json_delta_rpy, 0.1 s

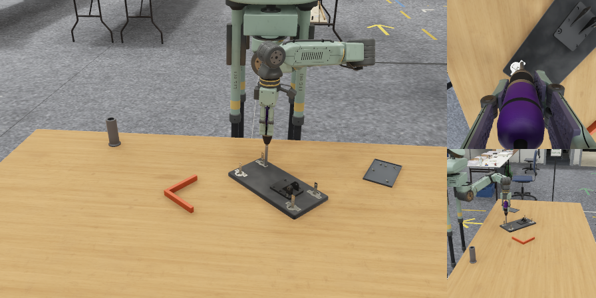R 581 5 166, 0 0 -100, 99 -14 0, 36. Base. Camera 1823 -4 788, -86 -10 -50, -11 99 -1

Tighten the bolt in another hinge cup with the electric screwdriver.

{"arm": {"position": {"x": 0.4, "y": 2.0, "z": 3.5}, "rotation": {"roll": -0.8, "pitch": 0.3, "yaw": 0.0}, "grip": 0.16}}
